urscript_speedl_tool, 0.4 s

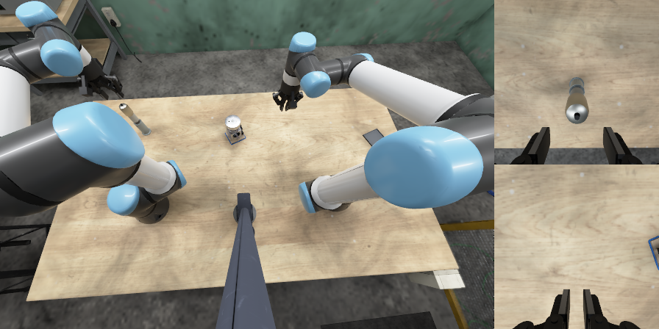R 169 648 552, -1 100 -1, -100 -1 -6, 14. L -546 562 539, -1 100 1, -100 0 -6, 55. Camera 839, 0 92 38, 100 0 0

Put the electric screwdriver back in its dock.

halt
